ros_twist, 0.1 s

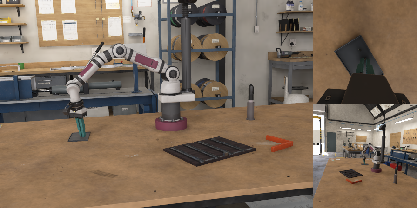R 62 -466 16, -13 11 -99, 64 77 0, 6. Camera 1698 -378 447, -97 17 -18, 18 98 -3

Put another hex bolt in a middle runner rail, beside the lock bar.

twist: {linear: {x: -0.001, y: 0.004, z: 0.058}, angular: {x: 0.00, y: 0.00, z: 0.00}}
gripper: {position: 0.000}
